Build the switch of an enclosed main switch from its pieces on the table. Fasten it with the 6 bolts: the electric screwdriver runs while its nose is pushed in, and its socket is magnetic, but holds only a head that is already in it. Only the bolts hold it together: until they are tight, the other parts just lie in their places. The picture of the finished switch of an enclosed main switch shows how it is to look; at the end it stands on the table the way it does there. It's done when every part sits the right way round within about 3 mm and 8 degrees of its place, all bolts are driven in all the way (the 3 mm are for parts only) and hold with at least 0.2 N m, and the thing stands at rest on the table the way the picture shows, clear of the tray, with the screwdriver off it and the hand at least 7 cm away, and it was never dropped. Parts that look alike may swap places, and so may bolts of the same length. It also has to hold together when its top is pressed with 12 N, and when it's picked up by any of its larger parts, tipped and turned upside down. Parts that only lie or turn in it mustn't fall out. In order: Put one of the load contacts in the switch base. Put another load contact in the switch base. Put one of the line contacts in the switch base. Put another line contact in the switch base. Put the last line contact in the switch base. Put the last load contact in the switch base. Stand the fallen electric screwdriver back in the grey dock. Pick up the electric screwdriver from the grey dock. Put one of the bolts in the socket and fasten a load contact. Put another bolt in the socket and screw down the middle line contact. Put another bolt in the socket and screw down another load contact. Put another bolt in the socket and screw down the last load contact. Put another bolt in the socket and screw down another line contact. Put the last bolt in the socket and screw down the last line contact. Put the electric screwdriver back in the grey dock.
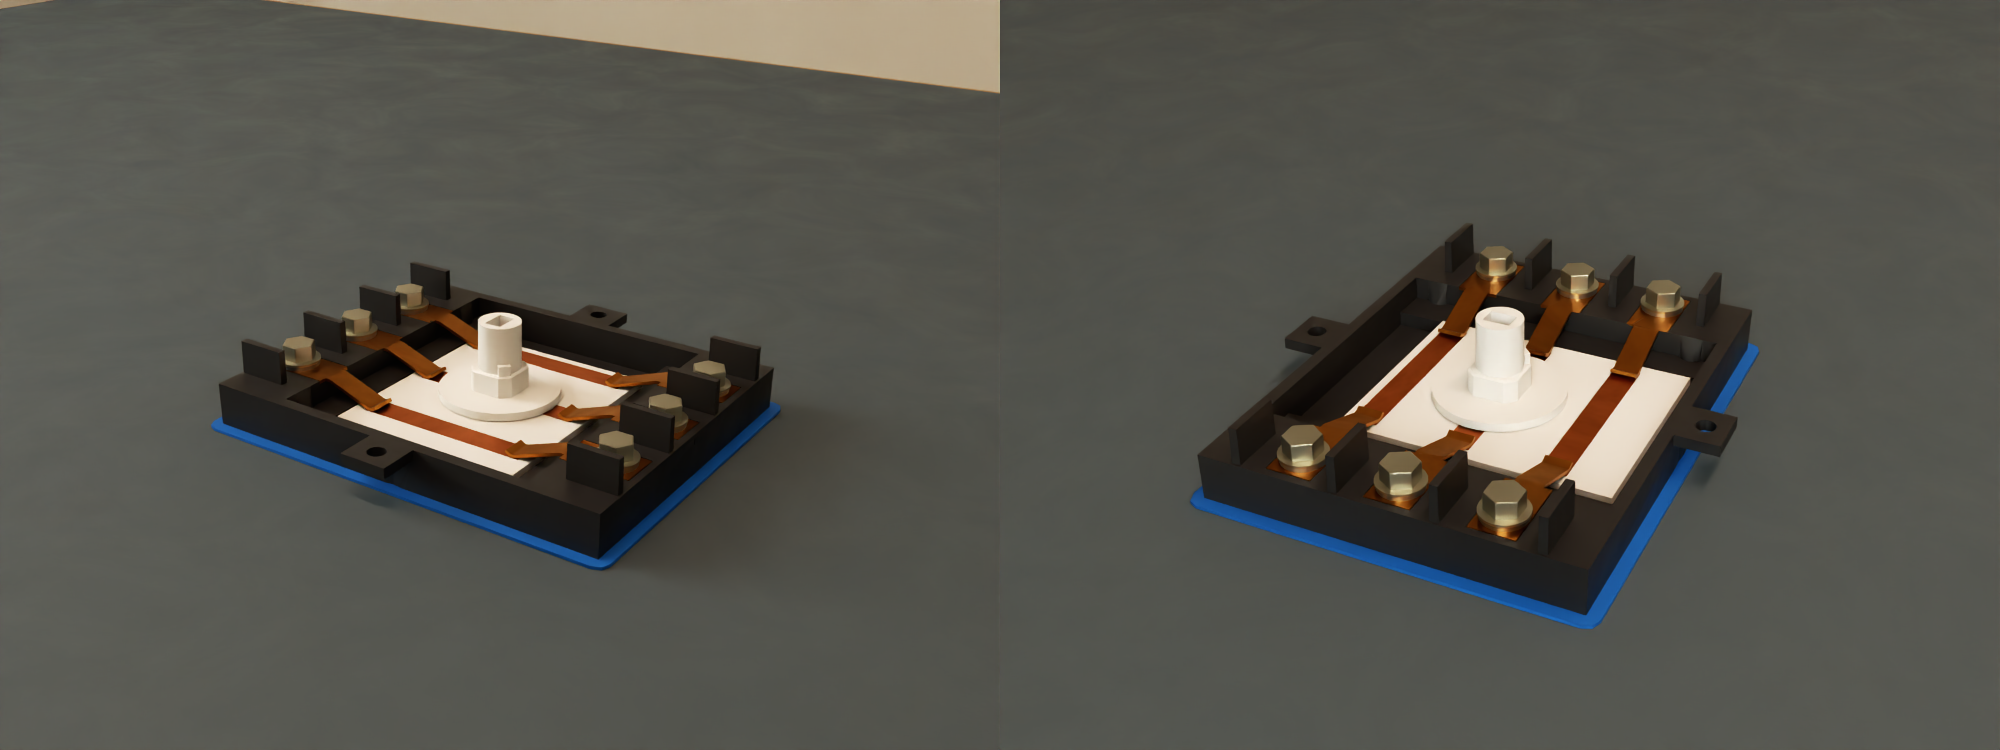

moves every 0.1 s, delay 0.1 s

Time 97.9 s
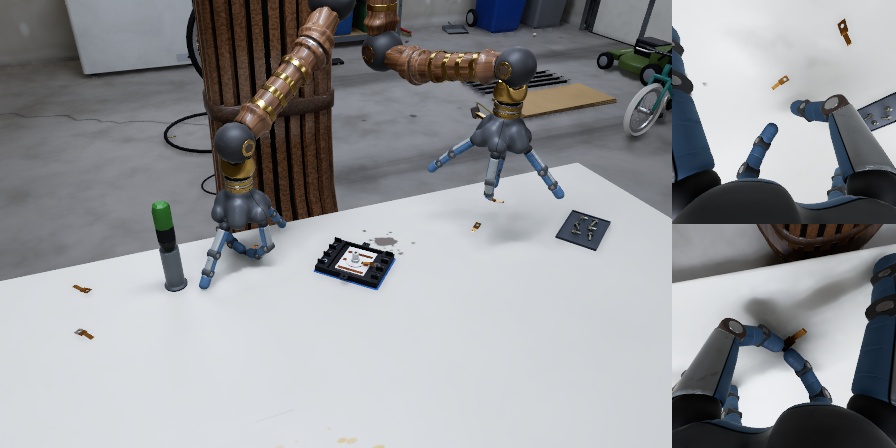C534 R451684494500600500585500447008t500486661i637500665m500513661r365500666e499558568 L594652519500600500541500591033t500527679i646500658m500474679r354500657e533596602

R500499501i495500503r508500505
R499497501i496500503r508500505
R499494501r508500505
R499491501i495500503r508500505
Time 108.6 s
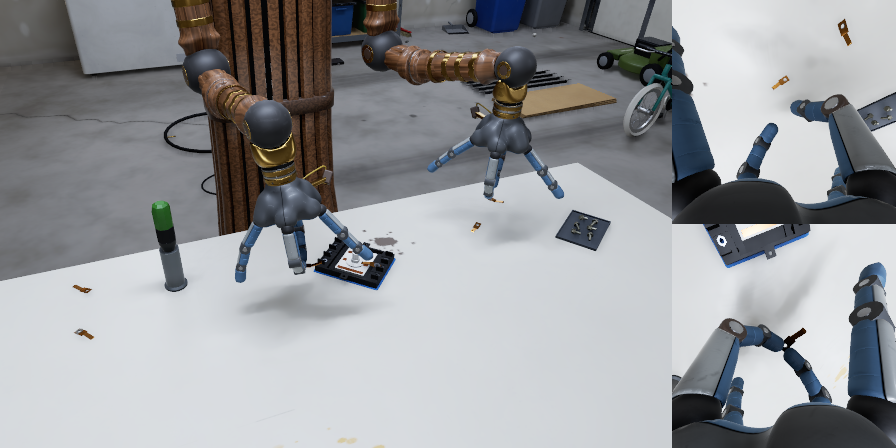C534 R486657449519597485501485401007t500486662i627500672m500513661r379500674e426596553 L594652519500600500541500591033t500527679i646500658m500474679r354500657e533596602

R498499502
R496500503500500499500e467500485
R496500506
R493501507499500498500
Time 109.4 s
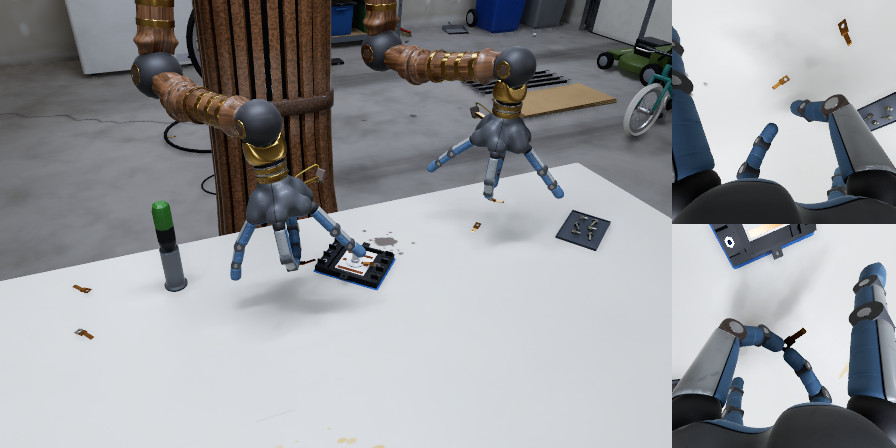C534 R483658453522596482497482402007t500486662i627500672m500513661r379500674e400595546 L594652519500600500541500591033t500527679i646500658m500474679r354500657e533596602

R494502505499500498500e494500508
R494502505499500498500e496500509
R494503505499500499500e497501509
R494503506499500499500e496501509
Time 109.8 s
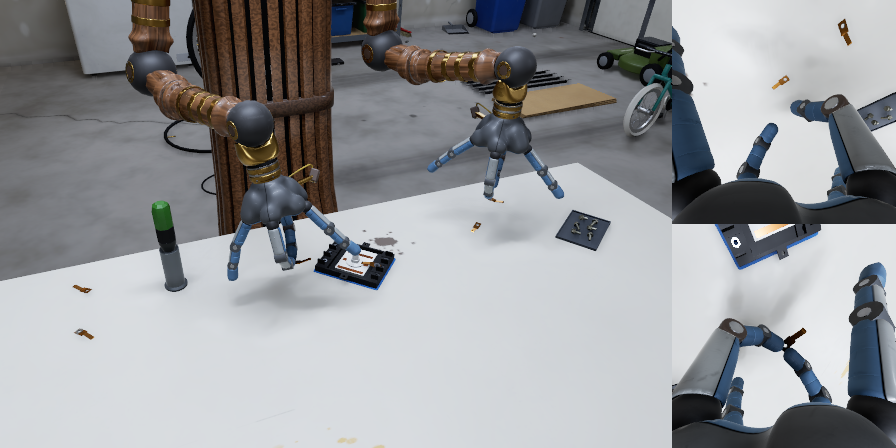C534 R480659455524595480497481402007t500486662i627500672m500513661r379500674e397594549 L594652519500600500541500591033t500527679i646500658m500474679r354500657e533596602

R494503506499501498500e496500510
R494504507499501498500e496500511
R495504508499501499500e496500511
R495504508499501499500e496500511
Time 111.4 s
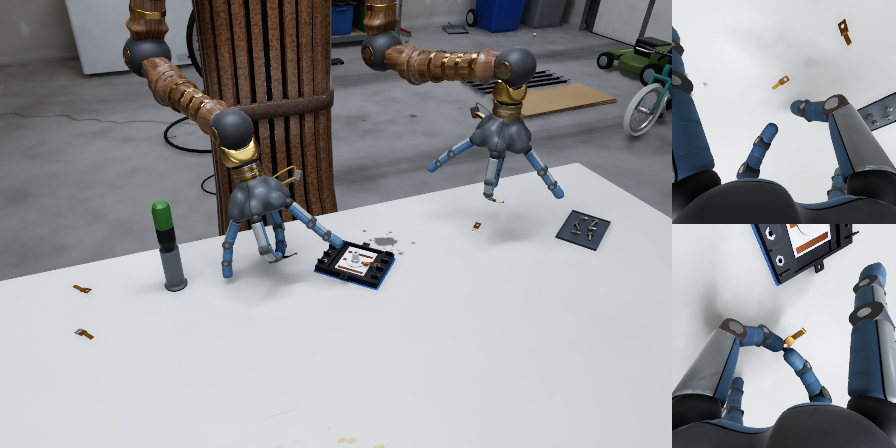C534 R473669472532590471489473404007t500486662i627500672m500513661r379500674e388592575 L594652519500600500541500591033t500527679i646500658m500474679r354500657e533596602

R498506515e501497519
R498505515499500498500e502497519
R499505515498501498500e502496519
R499506516e503496519
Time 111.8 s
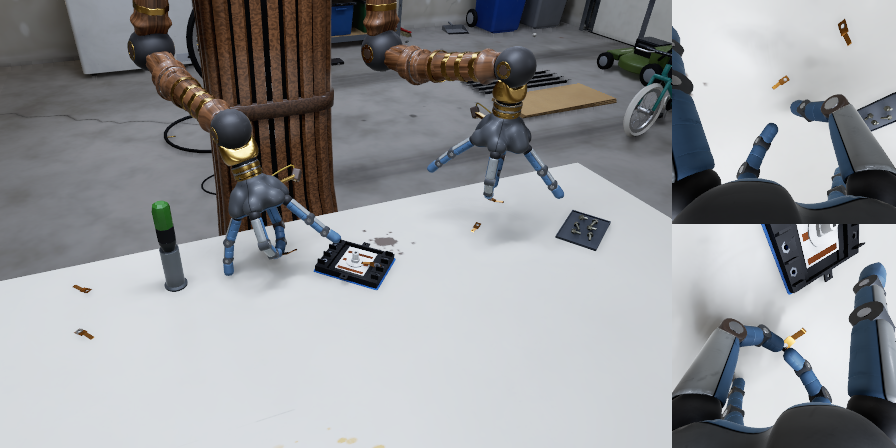C534 R473671478533589468488470405007t500486662i627500672m500513661r379505674e389591584 L594652519500600500541500591033t500527679i646500658m500474679r354500657e533596602

R499507518499500498500e504496520
R500508518499500496500e504496521
R500508518500500495500e504495521
R501508519501499495500e505495520
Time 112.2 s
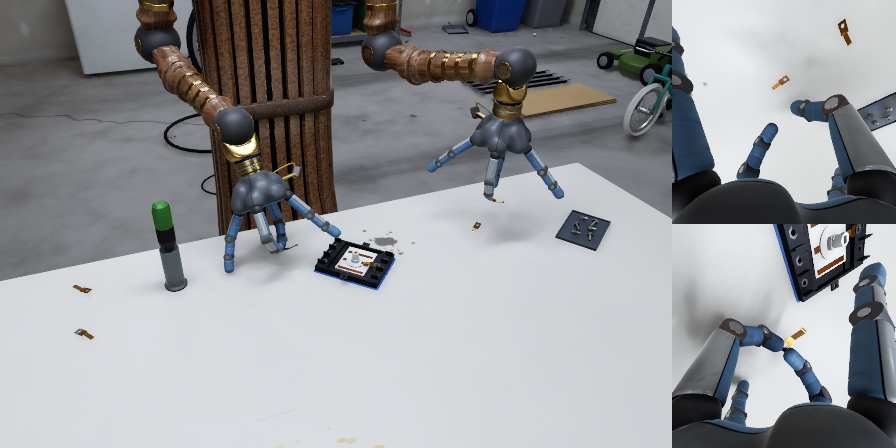C534 R473672483534588465491466406007t500486662i627500672m500513661r379514673e391589592 L594652519500600500541500591033t500527679i646500658m500474679r354500657e533596602

R502508518501498494500e507495519
R502507516501496493500e507495518
R502505513502494492500m500497498e506497513
R502503509503493492500e506499507
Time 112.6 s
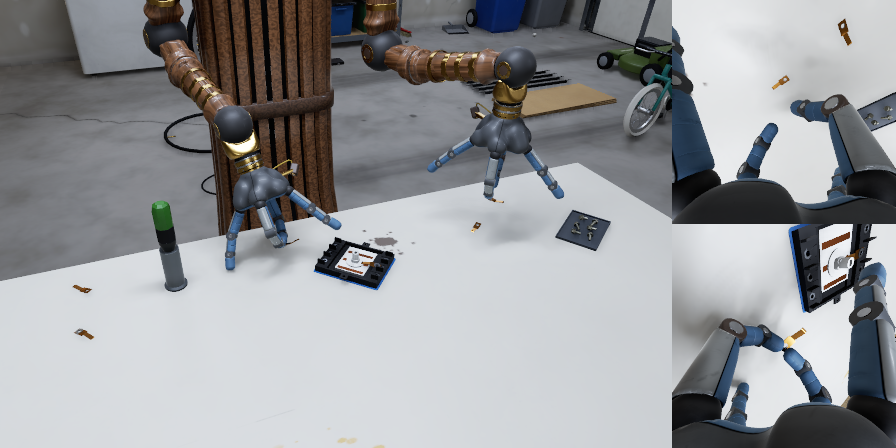C534 R474672488538586466500464407007t500486662i627500672m500513661r374514671e394587599 L594652519500600500541500591033t500527679i646500658m500474679r354500657e533596602

R502502505503492492500e506500502
R502500502503491492500r506488504e505501498
R502499499503491492500r506491504e505503494
R502498496502490492500r506495504e506505491
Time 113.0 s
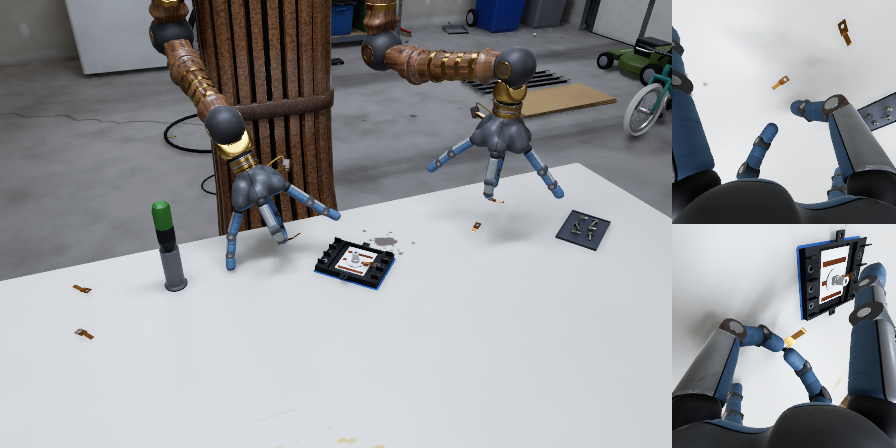C534 R474670489544585473512464407007t500486662i627500672m500513661r369501668e398588599 L594652519500600500541500591033t500527679i646500658m500474679r354500657e533596602

R503497493502488493500e507506488
R502495491501486493500e508507484
R501492490501486494500r508501504e509506483
R500490490501486495500r506500503e511507481
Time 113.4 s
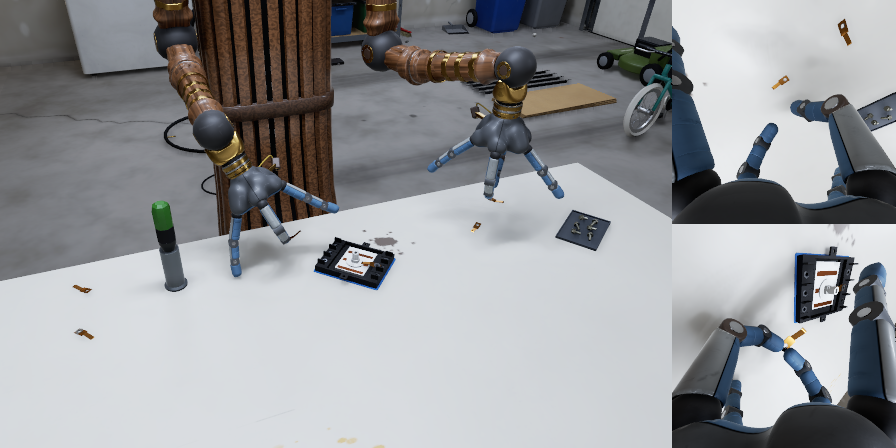C534 R476667486553583483527464411007t500486662i627500672m500513661r376500673e401590594 L594652519500600500541500591033t500527679i646500658m500474679r354500657e533596602

R499488489500486496500
R499488489500487497500e511507479
R499488489500488498500
R499489489500489499500e511506478
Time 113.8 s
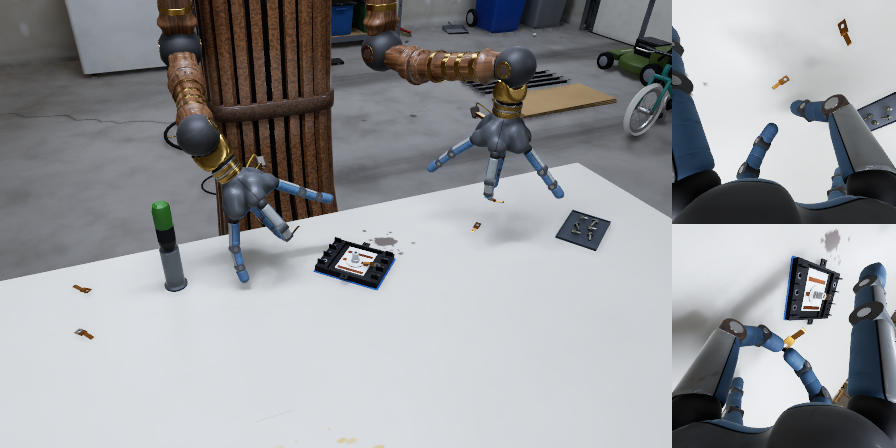C534 R476662481559580494543462418007t500486662i627500672m500513661r379500674e406593585 L594652519500600500541500591033t500527679i646500658m500474679r354500657e533596602

R499489490501490499500
R499489490501491499500
R499490492500491499500e509504480
R499490493500491499500
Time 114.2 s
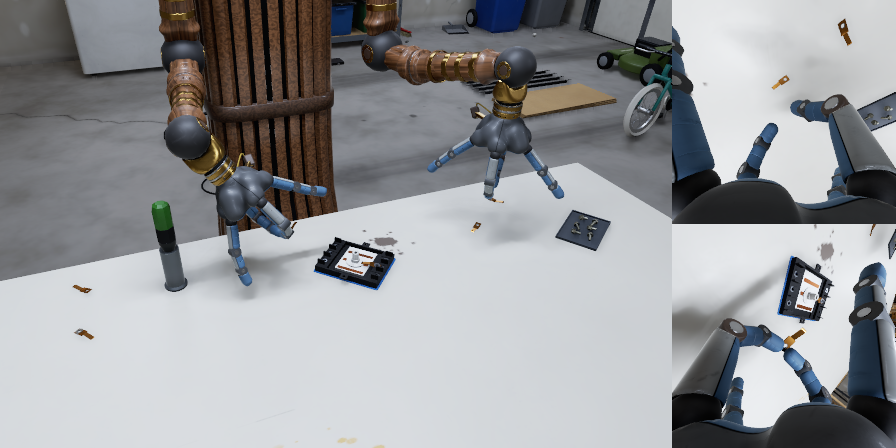C534 R476658477561579503554462425007t500486662i627500672m500513661r379500674e410595576 L594652519500600500541500591033t500527679i646500658m500474679r354500657e533596602

R498490492500492499500
R499490492500493499500
R499491493501494499500
R499492494501494499500
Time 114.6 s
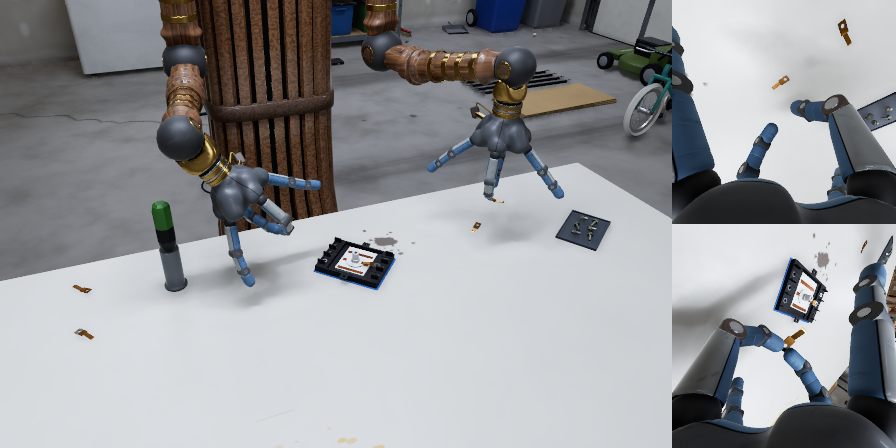C534 R475653473561578510561461431007t500486662i627500672m500513661r379500674e412596569 L594652519500600500541500591033t500527679i646500658m500474679r354500657e533596602

R499492495500494499500
R499492494500494500500
R498493495500495500500
R499493496500495499500
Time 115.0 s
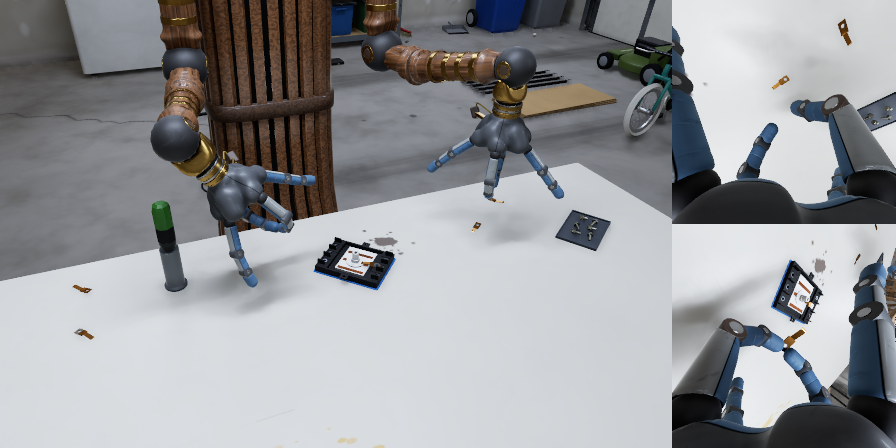C534 R475650471561578515567460437007t500486662i627500672m500513661r379500674e413596563 L594652519500600500541500591033t500527679i646500658m500474679r354500657e533596602

R499493497501496499500
R499494496500496500500
R499494496500496500500
R499495498500497500500
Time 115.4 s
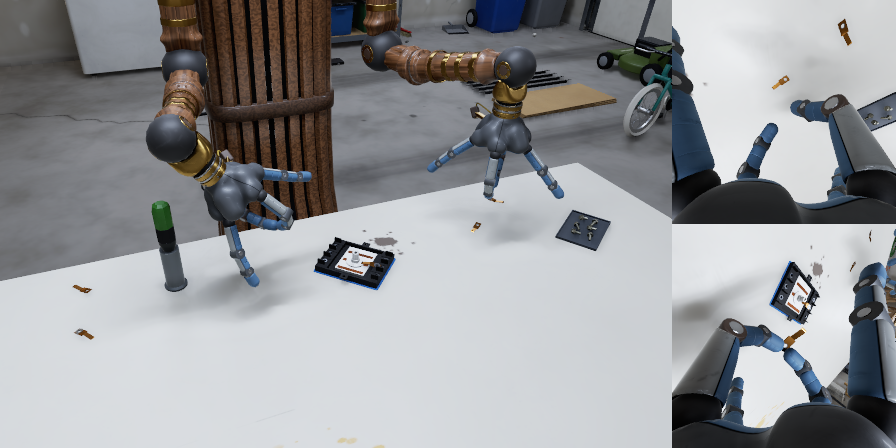C534 R475647469560577520570460441007t500486662i627500672m500513661r379500674e414596558 L594652519500600500541500591033t500527679i646500658m500474679r354500657e533596602

R499496498500498500500
R499496498500498500500
R499496499500498500500
R499497500500498499500
